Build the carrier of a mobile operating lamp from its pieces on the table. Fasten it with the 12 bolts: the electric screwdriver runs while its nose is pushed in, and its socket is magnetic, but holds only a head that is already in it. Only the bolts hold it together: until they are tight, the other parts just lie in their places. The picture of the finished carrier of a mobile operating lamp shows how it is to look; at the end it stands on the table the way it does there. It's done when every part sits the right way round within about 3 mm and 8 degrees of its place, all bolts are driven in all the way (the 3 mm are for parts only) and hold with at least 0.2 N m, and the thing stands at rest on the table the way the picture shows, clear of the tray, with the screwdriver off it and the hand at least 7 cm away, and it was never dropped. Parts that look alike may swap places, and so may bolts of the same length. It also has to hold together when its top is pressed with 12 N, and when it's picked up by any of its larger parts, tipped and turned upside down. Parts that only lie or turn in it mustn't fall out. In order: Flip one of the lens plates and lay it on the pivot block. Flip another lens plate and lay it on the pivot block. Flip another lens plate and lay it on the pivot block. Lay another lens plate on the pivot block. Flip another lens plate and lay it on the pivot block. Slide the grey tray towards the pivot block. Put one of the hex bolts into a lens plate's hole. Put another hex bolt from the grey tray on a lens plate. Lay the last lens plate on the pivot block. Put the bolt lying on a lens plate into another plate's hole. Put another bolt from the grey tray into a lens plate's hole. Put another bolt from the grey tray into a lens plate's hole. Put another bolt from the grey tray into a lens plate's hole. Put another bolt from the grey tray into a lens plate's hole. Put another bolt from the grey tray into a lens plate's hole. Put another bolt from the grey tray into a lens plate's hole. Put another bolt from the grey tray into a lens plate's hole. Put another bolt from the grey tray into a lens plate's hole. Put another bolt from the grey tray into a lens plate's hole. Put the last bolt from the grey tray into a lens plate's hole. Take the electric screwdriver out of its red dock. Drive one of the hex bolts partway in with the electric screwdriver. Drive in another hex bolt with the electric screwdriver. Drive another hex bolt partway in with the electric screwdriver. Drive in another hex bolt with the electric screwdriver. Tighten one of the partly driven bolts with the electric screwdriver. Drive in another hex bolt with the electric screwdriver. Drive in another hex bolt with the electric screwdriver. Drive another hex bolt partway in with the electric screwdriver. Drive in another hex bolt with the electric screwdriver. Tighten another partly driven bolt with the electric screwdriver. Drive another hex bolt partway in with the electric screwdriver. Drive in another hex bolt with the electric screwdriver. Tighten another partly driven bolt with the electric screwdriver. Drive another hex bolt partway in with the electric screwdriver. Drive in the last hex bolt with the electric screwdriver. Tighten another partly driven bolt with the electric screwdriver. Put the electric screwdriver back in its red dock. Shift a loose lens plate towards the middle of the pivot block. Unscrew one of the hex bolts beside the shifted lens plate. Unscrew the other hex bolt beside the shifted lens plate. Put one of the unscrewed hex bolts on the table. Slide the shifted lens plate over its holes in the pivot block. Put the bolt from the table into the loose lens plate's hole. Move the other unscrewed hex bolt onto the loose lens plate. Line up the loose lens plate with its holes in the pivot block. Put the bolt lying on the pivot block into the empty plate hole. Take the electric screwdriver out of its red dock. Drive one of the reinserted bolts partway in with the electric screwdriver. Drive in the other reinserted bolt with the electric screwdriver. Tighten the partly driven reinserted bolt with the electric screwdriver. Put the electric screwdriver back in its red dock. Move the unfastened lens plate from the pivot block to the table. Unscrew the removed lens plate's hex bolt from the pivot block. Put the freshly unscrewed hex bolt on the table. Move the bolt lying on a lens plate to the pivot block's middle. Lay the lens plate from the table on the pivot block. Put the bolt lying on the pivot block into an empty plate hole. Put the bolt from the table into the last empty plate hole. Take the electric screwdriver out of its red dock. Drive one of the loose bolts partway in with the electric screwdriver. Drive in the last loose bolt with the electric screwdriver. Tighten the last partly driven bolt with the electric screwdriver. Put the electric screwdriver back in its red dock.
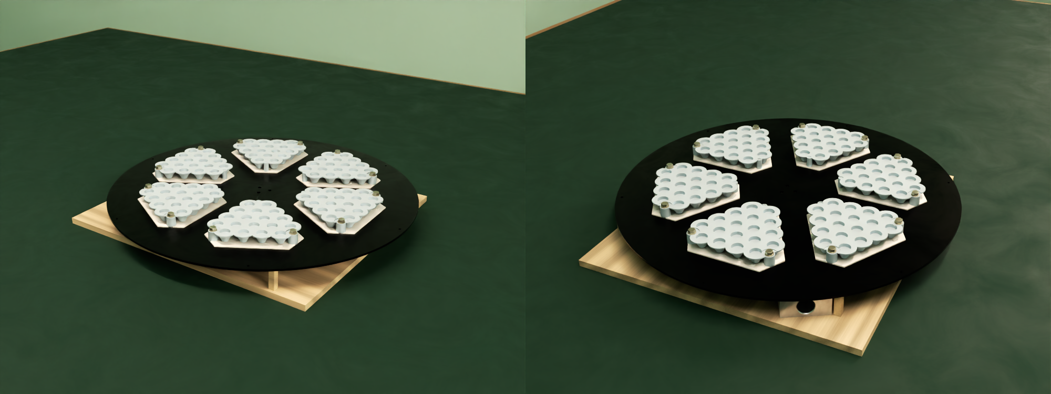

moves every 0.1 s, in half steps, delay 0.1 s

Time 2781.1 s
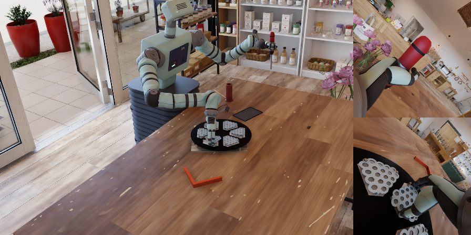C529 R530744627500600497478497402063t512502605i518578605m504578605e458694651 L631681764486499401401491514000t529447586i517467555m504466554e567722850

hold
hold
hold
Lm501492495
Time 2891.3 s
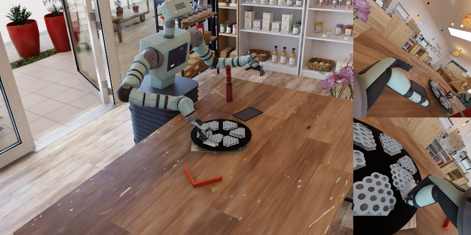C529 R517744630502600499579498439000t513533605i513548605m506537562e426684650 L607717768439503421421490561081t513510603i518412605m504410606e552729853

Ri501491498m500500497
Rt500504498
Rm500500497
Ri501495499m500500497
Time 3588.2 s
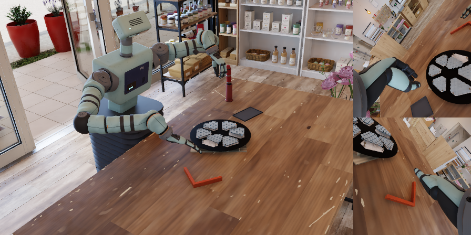C529 R488726574502600500599498489023t547587563i522618585m504628585e391680574 L544678673500600501432499573010t513472605i518449605m503450605e539663759

hold
hold
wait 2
R504498510 L500504500500504500500
R512500524499502499500 L504516496499510499500
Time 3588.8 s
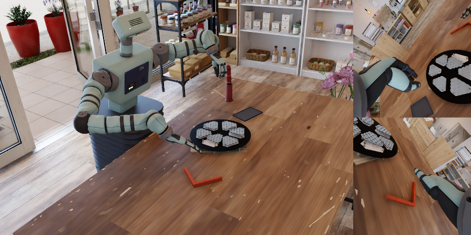C529 R488726575502600500599498489023t547587563i522618585m504628585e392680574 L544679673500600501433499574010t513472605i518449605m503450605e539664759

R524502544499506499500 L513534490496518499500
R536504565499508499500 L516552485496526499500
R543504578497508497500 L519562482496530499500
R544504583496508496500 L520566480496534499500
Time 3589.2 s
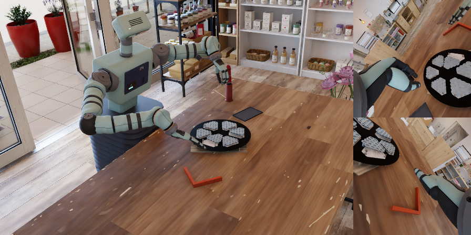C529 R496728588503600499599497483023t547587563i522618585m504628585e400683575 L548690669501600499447502585010t513472605i518449605m503450605e539676759

R544502583496510496500 L520568480494536497500
R542500582497510497500 L519568482494534497500e487578490
R543498584497510497500 L519570482496534496500
R542502585497508497500 L520570480496532496500
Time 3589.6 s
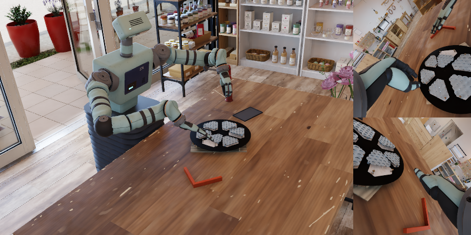C529 R506728606505600496597494476023t547587563i522618585m504628585e415689579 L552706664502600495472505596010t513472605i518449605m503450605e536692758

R542502585497508497500 L517566483494526497500
R543502587496510496500 L510562487497518497500
R546500587496510496500 L504558493499508499500
R544500585497508497500 L500554497
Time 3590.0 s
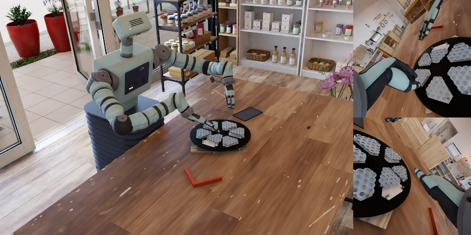C529 R516730625507599493595491469023t547587563i522618585m504628585e433693588 L555721660502600493486508599010t513472605i518449605m503450605e533701756

R544500583497508497500 L497542500
R547498580496510496500 L499526501
R544500577496510496500 L499510501
R542502574499508496500 L497500500
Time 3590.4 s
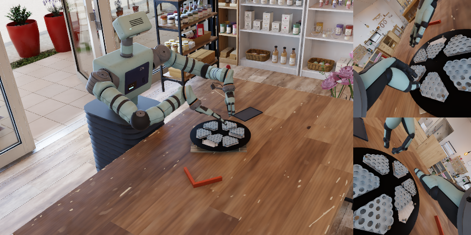C529 R527730643508599490592488462023t547587563i522618585m504628585e449695603 L556728660502600492486508599010t513472605i518449605m503450605e531705756

R532502558499506496500e542496557
R519500540
R507498521500502497500
R499498507
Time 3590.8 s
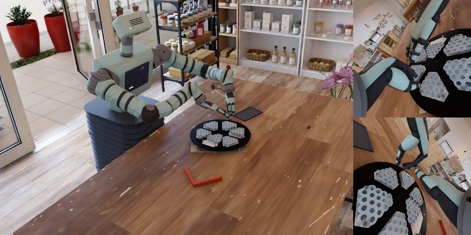C529 R533731653509599489590487459023t547587563i522618585m504628585e455695613 L555728660502600492486508599010t513472605i518449605m503450605e531705756

hold
hold
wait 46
R497498500 L497498500
R496502501 L497502500
